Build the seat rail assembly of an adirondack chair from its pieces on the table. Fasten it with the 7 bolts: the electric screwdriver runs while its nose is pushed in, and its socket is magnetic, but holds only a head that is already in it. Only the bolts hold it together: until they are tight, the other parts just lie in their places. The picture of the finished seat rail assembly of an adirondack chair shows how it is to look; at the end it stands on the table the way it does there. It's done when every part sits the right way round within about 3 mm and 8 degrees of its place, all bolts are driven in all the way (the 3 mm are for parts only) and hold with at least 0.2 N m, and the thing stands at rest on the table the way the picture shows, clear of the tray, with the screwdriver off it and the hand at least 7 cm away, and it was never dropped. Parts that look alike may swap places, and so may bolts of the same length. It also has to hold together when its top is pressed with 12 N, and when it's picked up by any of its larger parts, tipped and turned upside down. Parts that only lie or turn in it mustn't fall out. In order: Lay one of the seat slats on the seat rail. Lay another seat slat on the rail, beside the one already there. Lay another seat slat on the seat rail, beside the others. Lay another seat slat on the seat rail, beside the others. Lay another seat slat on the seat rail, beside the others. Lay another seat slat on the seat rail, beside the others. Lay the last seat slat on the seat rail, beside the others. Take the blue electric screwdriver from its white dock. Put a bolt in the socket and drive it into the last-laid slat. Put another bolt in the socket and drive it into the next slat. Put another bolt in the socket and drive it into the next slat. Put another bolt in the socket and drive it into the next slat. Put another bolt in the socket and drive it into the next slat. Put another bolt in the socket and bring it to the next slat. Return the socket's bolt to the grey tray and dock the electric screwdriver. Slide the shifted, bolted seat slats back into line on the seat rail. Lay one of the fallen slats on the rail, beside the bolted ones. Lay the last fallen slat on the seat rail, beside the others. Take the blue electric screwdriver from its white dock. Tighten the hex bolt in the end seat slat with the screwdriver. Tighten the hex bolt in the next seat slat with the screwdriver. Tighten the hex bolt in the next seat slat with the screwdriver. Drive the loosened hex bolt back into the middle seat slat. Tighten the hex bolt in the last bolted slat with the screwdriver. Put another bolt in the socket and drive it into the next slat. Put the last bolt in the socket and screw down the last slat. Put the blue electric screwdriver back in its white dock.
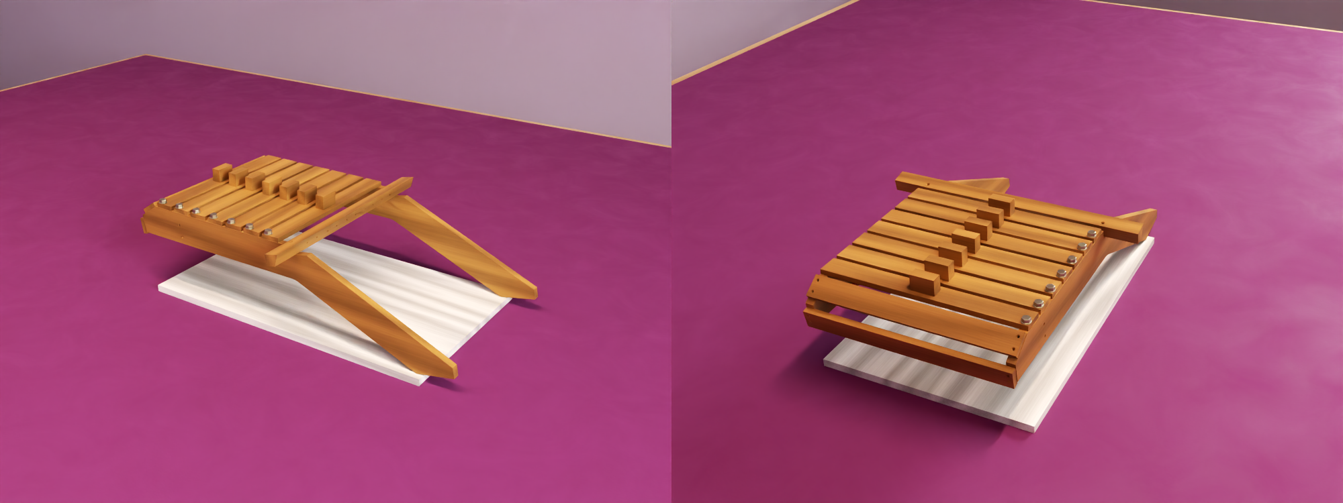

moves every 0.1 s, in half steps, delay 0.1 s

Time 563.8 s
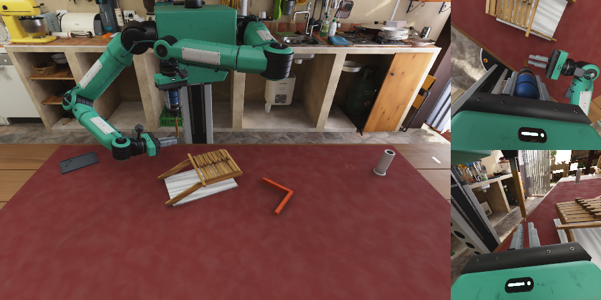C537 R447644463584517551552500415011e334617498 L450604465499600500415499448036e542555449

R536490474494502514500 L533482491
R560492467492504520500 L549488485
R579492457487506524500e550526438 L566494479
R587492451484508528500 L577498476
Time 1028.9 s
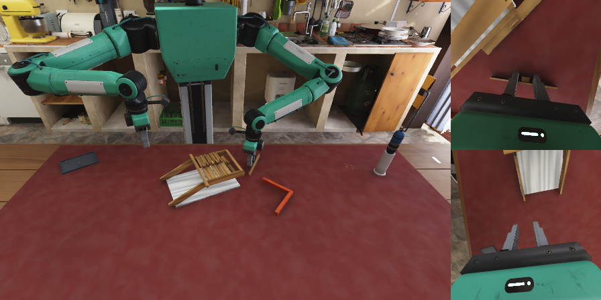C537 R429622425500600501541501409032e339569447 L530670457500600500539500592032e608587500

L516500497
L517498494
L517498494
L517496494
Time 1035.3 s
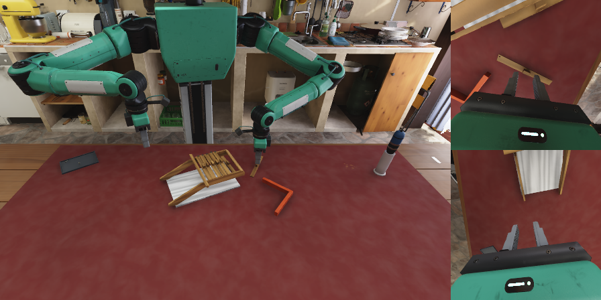C537 R429622425500600501541501409032e339569447 L536664454500600500497500600032e611586505

L502498504499436498500
L499498503499436498500
L499500503500436500500e497512504
L501500502500436500500
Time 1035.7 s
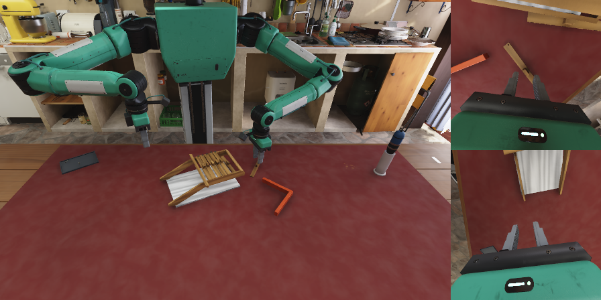C537 R429622425500600501541501409032e339569447 L536664455500600500452500588032e611589506

L500498500500434500500
L500498500500436500500
L501498502500436500500
L501498502500436500500
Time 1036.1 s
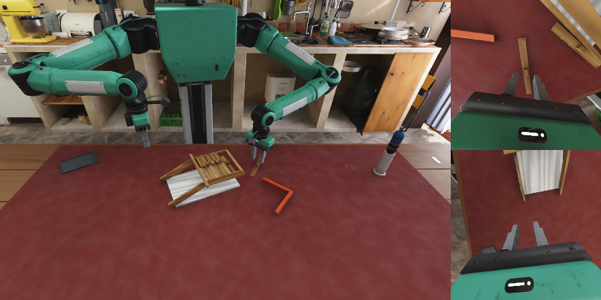C537 R429622425500600501541501409032e339569447 L537664454500600500417500555032e610592508

L499500503500436500500
L499500503500436500500
L501498502499436498500
L501498502499436498500
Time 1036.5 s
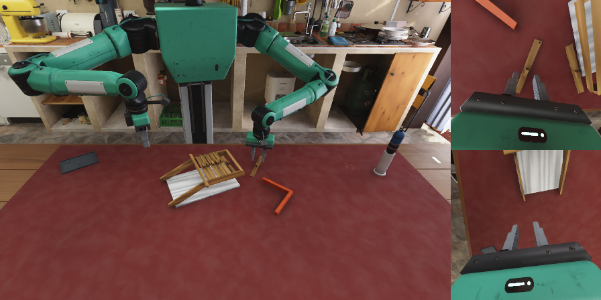C537 R429622425500600501541501409032e339569447 L537664454500600500401500511032e610596511

L499500503500436500500e496512506
L499500503500434500500
L501500502500434500500
L499498503500434500500
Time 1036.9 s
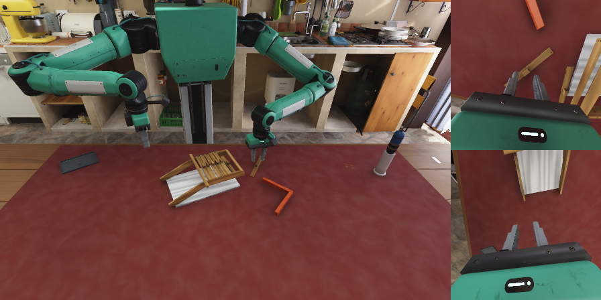C537 R429622425500600501541501409032e339569447 L537664454499600500407499464032e609599513

L499498503499436498500
L500498500499436498500
L500498500498436501500
L501500502500438500500
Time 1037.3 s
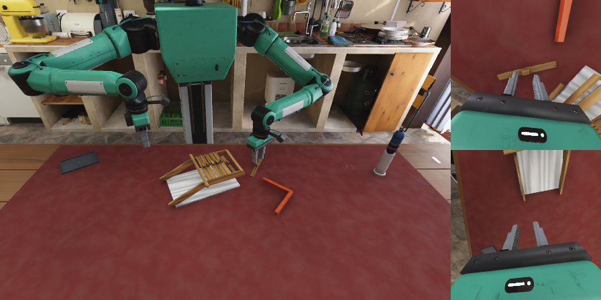C537 R429622425500600501541501409032e339569447 L536664454499600500434499425032e607603516

L501502502500444500500
L499510503500460500500
L499518503500478500500
L499522503
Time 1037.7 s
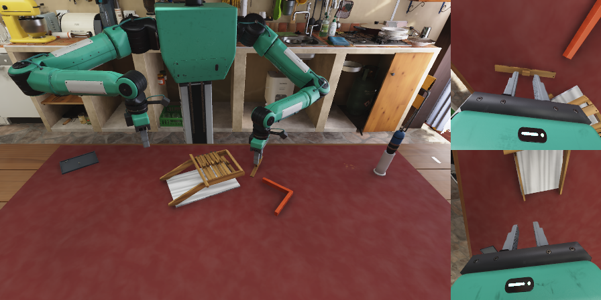C537 R429622425500600501541501409032e339569447 L536666455499600500460500408032e605607517

L501522502500498500491
L501520502
L499516503499500498485e499500498
L499510503
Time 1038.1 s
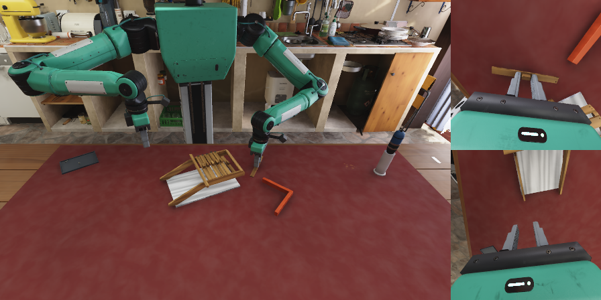C537 R429622425500600500541501409032e339569447 L537670455500600500461500408017e605608518

hold
hold
hold
hold
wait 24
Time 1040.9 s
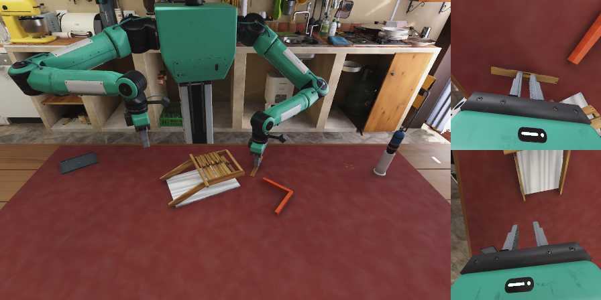C537 R429622425500600501541501409032e339569447 L537670455500600500461500408017e605607518

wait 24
L501502502
L501494502
L500478500500504500500
L498460501498508501500
L496442502500516500500
L496430500500528500500
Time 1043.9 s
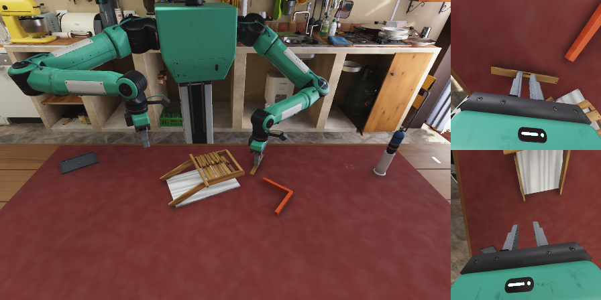C537 R429622425500600501541501409032e339569447 L536665454500600499457499410017e606605516

L491420495500542500500
L487414491501554502500
L483412493501560502500
L485416496500562500500
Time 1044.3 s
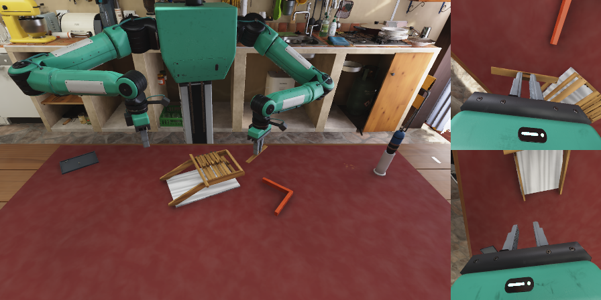C537 R429622425500600501541501409032e339569447 L534648453499600499430499428017e608598509

L486416498500564500500
L488414499502564499500
L486414498500562500500
L481414493500564500500e503432450
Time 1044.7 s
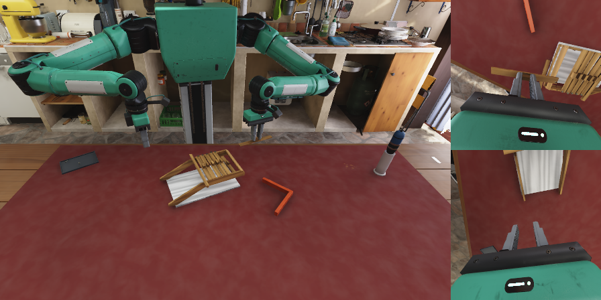C537 R429622425499600501541501409032e339569447 L531630452500600500405500468017e608589501

L477430489500564500500e497430448
L472448487500564500500
L464480486500562500500
L460506482500562500500
